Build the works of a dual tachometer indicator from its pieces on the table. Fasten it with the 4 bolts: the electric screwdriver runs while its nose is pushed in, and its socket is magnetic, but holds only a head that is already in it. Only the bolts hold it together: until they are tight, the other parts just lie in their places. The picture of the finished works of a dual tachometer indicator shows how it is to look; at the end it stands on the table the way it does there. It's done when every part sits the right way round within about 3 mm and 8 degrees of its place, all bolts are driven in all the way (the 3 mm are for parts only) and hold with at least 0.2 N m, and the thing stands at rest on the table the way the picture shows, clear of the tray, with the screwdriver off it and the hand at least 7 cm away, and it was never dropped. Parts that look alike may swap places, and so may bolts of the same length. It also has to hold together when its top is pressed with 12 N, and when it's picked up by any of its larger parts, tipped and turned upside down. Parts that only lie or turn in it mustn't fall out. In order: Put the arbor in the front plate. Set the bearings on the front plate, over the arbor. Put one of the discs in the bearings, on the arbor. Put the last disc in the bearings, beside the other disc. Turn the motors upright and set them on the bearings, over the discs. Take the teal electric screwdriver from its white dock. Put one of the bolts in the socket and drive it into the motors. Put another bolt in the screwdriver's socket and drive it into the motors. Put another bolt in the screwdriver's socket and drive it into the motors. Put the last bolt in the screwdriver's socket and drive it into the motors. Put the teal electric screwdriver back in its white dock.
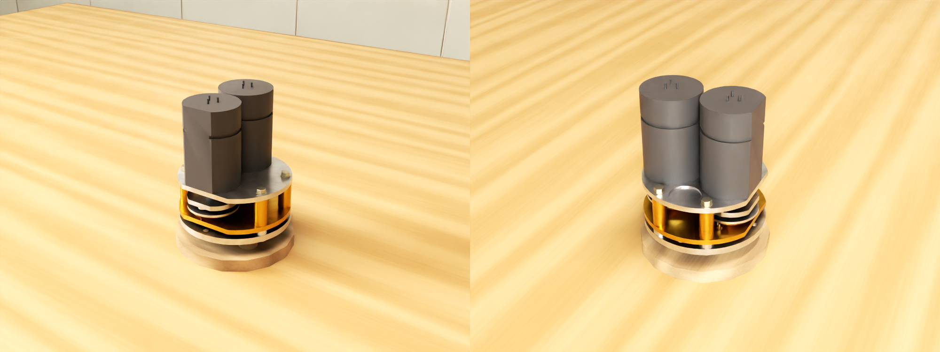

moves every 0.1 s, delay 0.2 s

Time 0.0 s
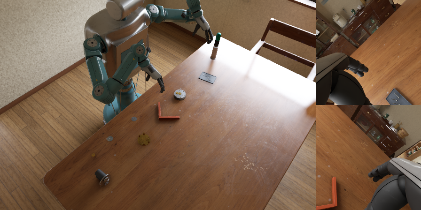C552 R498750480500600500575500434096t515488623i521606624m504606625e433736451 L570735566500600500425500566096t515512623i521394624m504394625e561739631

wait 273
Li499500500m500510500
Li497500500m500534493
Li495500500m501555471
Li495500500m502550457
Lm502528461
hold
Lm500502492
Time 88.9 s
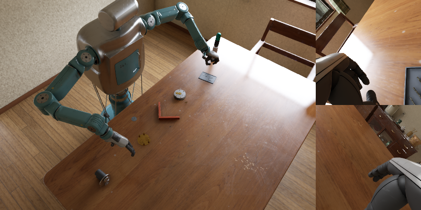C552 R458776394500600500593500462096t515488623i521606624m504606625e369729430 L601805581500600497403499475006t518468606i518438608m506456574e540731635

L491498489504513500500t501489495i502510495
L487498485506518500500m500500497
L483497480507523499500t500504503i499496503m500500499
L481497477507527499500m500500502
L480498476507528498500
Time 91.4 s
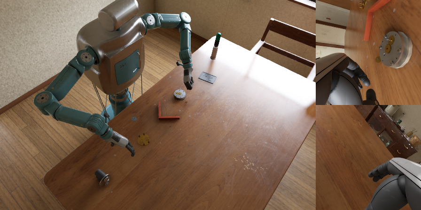C552 R458776394500600500593500462096t515488623i521606624m504606625e369729430 L559804521551583476540502592003t518466606i518440608m506457574e547743622

L483510477495527494500
L487509479495524495500
L490508483496520496500
L492506487497514497500
L494504492498509498500
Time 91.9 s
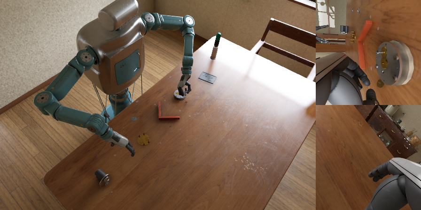C552 R458776394500600500593500462096t515488623i521606624m504606625e369729430 L550808508542575449577501564003t518466606i518440608m506457574e552742611

L497502496
hold
L499500500500501500500
hold
hold
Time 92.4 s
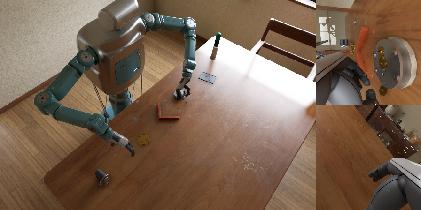C552 R458776394500600500593500462096t515488623i521606624m504606625e369729430 L548810505538573443583500555003t518466606i518440608m506457574e552743608

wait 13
L500501499
L501503498
L501506497
L502509496
L502512494501499499500
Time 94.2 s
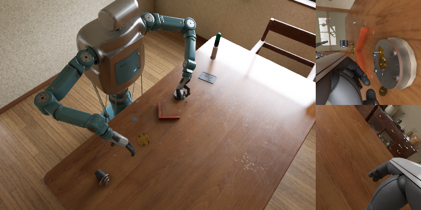C552 R458776394500600500593500462096t515488623i521606624m504606625e369729430 L548811504537573443584500555003t518466606i518440608m506457574e552744608

L503513493
L504511493
L503509494
L502506496
L501504498
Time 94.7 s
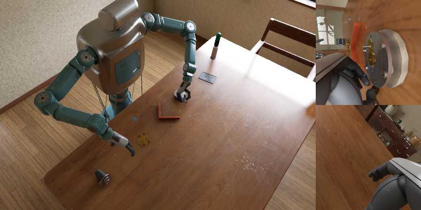C552 R458776394500600500593500462096t515488623i521606624m504606625e369729430 L550816502538573444583499555003t518466606i518440608m506457574e552747604

hold
hold
hold
Lt500499500
hold
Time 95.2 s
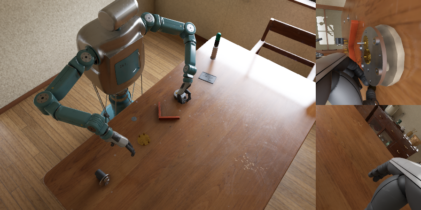C552 R457776394500600500593500462096t515488623i521606624m504606625e369729430 L550817501538573444583499555002t518466606i518440608m506457574e552748603

hold
Lt500496500i501505500
hold
Li501505500
Lt500498500i500500499
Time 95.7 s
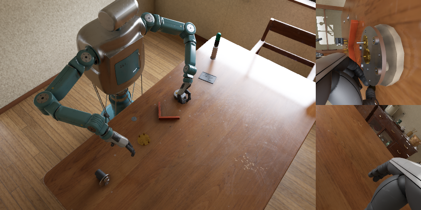C552 R458776394500600500593500462096t515488623i521606624m504606625e369729430 L550818500538573444583499555000t518463606i519443608m506457574e552748603

Li499499500
hold
Lt500497500
Lt500496500i500499500
hold
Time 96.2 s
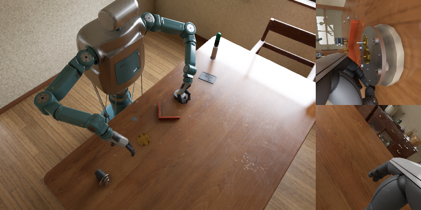C552 R458776394500600500593500462096t515488623i521606624m504606625e369729430 L550818500538573444583499555000t518461606i519444608m506457574e552748603

Lt500500499i500502499m500500499
Lt501499498i501505498m500500497
hold
Li501504498m500500497
Lt500497499m500500497
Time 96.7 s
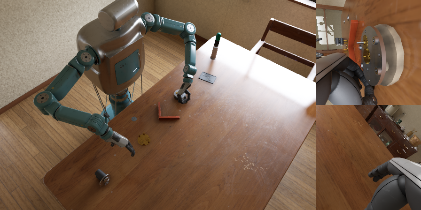C552 R458776394500600500593500462096t515488623i521606624m504606625e369729430 L550818500538573444583499555000t518459605i519445607m506457572e552748603

Li500503499m500500497
Lm500500497
Lm500500497
Lm500500497
L501499500m500500497
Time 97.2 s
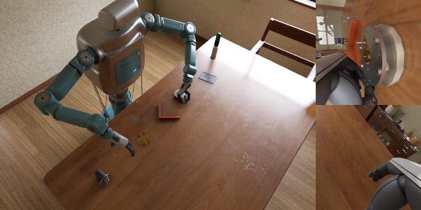C552 R457776394500600500593500462096t515488623i521606624m504606625e369729430 L550818500538573444583499555000t518459606i519445608m506456568e552748603

L501497500i501504498m500500497
L500493500
L499489500m500499498
L499486500501501501500t500496498
L499485502504502502500m500499499
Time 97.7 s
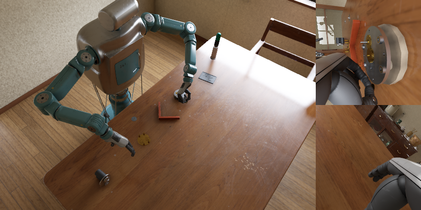C552 R458776394500600500593500462096t515488623i521606624m504606625e369729430 L550815501538573444583499555000t518459606i519446608m507456564e552747603

L499486504507503503500e505487498
L498489506510504505500t501496498
L497492507512506506500
L497494508514507506500
L497496508515507506500
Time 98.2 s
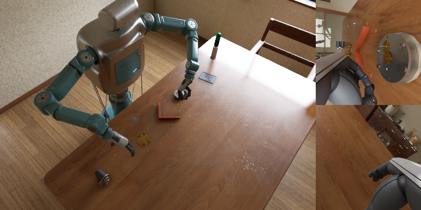C552 R458776394500600500593500462096t515488623i521606624m504606625e369730430 L549809503530583452587497550000t518459606i519446608m506455563e554741602

L496498508515507507500
L496498509515506507500
L496499509516506507500
L497500509516507507500
L497501508515507507500e502496477
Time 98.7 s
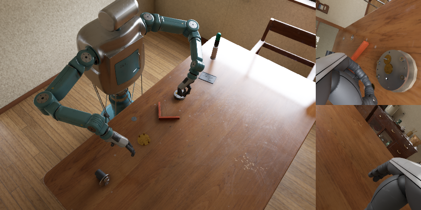C552 R458776394500600500593500462096t515488623i521606624m504606625e369730430 L547808509515595473592496538000t518459606i519446608m506455563e556739595

L497501507514507506500
L497501507513506505500
L497501506511505504500
L498500504508503503500
L499500502505502502500
